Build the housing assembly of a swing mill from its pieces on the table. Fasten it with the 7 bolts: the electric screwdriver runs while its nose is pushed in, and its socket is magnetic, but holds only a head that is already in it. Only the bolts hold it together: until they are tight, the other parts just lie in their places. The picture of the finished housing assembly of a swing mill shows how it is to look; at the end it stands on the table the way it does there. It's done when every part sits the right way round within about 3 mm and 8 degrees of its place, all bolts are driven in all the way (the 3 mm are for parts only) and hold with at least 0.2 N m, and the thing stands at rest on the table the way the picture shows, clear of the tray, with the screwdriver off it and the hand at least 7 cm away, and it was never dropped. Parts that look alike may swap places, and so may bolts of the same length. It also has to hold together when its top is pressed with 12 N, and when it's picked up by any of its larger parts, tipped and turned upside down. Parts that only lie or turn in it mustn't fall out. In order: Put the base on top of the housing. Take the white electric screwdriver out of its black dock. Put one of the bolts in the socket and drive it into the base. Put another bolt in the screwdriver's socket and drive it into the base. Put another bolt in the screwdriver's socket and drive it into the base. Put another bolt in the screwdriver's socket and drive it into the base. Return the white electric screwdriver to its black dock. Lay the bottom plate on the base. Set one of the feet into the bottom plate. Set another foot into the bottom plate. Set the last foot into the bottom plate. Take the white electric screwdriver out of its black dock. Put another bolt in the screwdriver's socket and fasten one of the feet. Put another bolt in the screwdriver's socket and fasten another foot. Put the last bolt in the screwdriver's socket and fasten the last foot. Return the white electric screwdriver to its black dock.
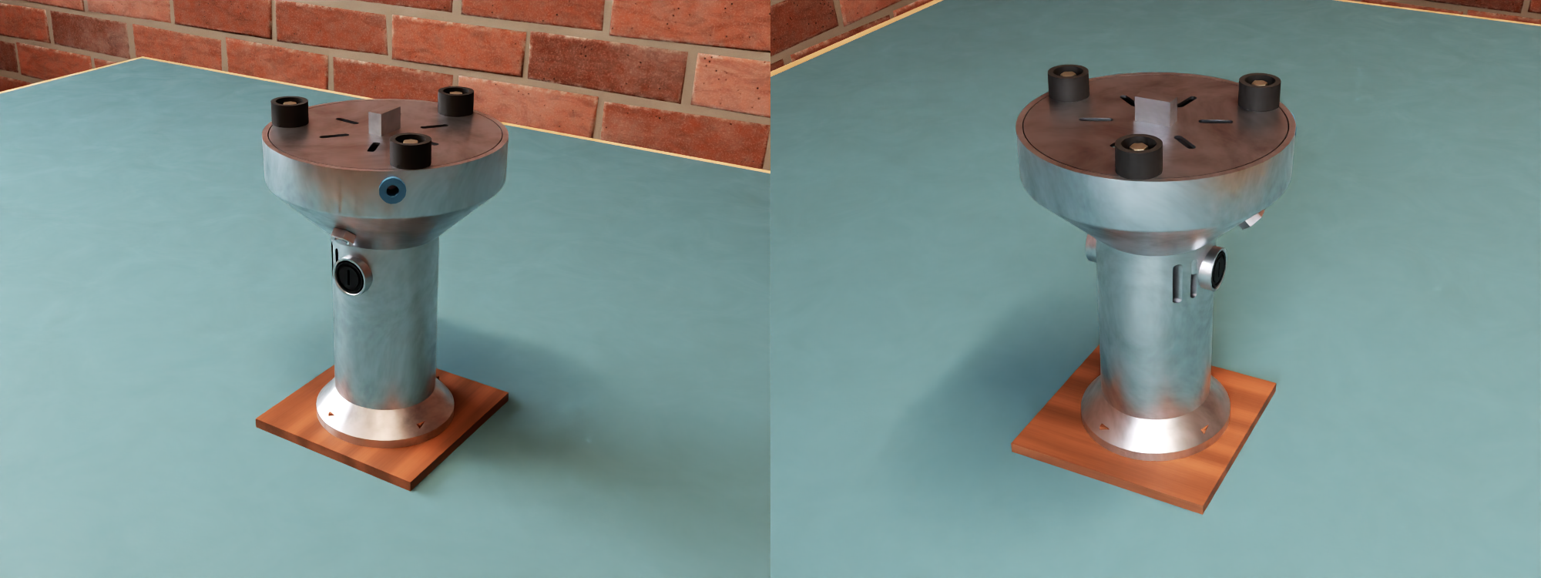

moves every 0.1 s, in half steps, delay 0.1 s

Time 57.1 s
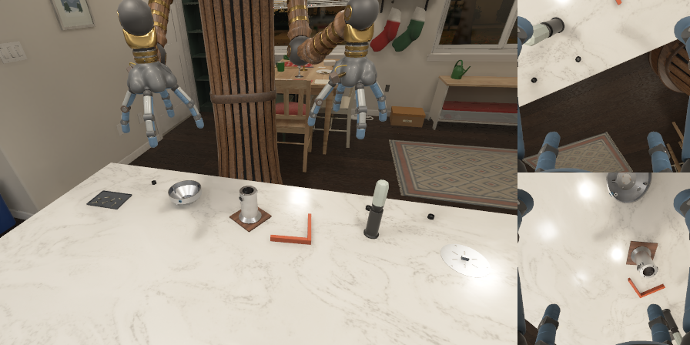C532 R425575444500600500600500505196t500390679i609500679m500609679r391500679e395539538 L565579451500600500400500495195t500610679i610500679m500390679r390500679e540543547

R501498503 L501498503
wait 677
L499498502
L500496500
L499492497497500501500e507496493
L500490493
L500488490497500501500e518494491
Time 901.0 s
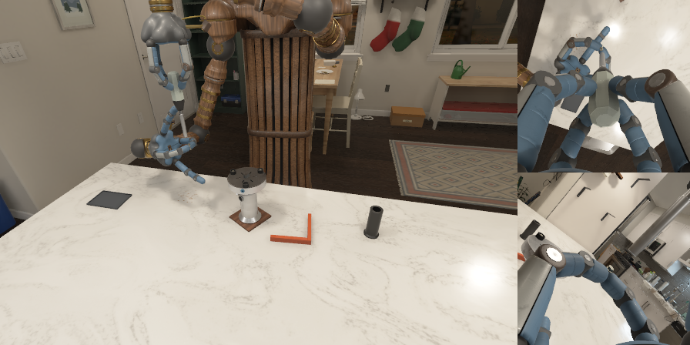C532 R438600458583477449448500415000t500493662i631500669m500508662r369500668e416645588 L437548458499600497583499445027t500522678i522497677m496476678r476502678e537507468

L504510501
hold
Li471502481
hold
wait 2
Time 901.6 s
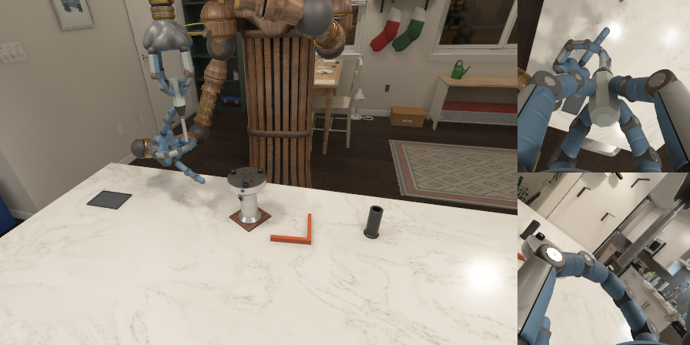C532 R438601458583477449448500415000t500493662i631500669m500508662r369500668e416645588 L437552458499600497583499444027t500522678i522498677m496476678r476502678e538510467

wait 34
L505496503
L508500506e503498499
L513506506
R503496502 L511506505
L507504505
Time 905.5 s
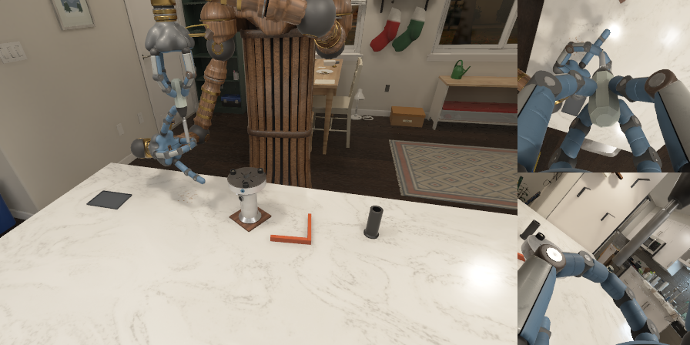C532 R438600458583477449448500415000t500493662i631500669m500508662r369500668e416645588 L438553458499600497583499444027t500522678i522498677m496476678r476502678e540509467

L502502504
hold
L502498501
L503498502
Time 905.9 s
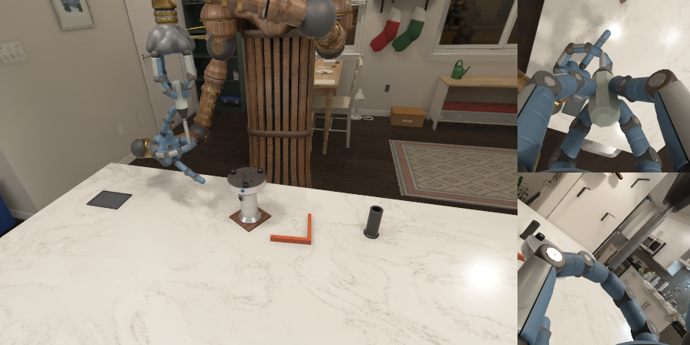C532 R438600458583477449448500415000t500493662i631500669m500508662r369500668e416645588 L438554459499600497583499444027t500522678i522498677m496476678r476502678e540510467

L503498502
hold
L503498502
hold
L501498503
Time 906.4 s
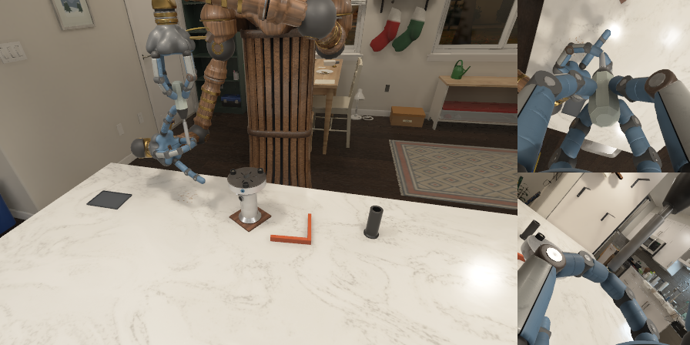C532 R438600458583477449448500415000t500493662i631500669m500508662r369500668e416645588 L438555459499600497583499444027t500522678i522498677m496476678r476502678e540510466

L499498504
L499498504
hold
L502496504
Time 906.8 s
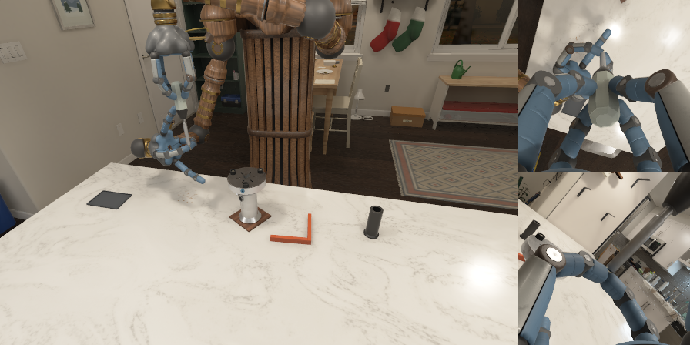C532 R438600458583477449448500415000t500493662i631500669m500508663r369500668e416645588 L438555459499600497583499444027t500522678i522498677m496476678r476502678e539511467

hold
L503498502
Rm501498499
L506498502
L507498500
L507496500
